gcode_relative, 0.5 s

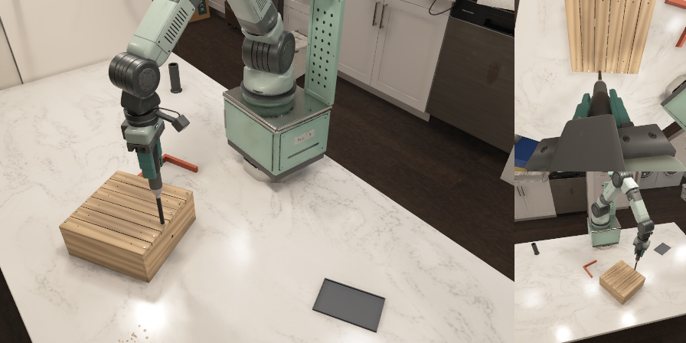R 453 129 283, -1 1 -100, -73 -69 0, 34. Camera 762 914 913, -48 -62 -62, -79 61 0

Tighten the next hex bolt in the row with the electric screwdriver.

G91 G1 X0.3 Y-0.3 Z-4.4 A0.0 B0.0 C0.0 S0.0
